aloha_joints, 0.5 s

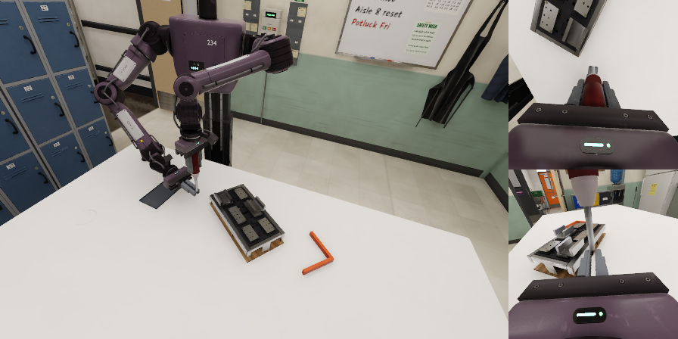R joints 40 35 -101 80 28 16 -127, 483 32 104, 49 86 -16, 87 -50 0, 7. L joints 101 15 -113 90 -71 10 47, 487 41 234, 0 1 -100, 89 -46 0, 33. Torso joints 821. Base. Camera 1137 272 753, -79 -2 -61, -9 99 9
[1.760, 0.264, -1.965, 1.567, -1.232, 0.176, 0.822, 0.30, 0.697, 0.608, -1.768, 1.397, 0.497, 0.284, -2.216, 0.07, 0.821, 0.000, 0.000, 0.000]

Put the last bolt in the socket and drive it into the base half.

[1.772, 0.275, -1.962, 1.571, -1.240, 0.186, 0.806, 0.21, 0.693, 0.662, -1.777, 1.445, 0.508, 0.293, -2.225, 0.08, 0.821, 0.000, 0.000, 0.000]
